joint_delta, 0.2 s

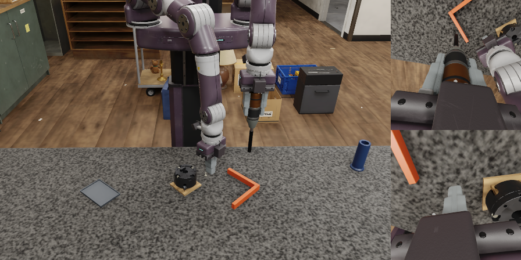R joints -35 90 1 78 0 11 -10, 391 41 39, -1 0 -100, 70 -71 0, 0. L joints -4 31 29 102 0 19 5, 415 164 281, -1 0 -100, 0 -100 0, 37. Torso joints 899. Base. Camera 1277 -32 748, -85 2 -53, 2 100 0

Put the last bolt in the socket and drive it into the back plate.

R499519496476501506500500 L499498500501497500503490 B500500500
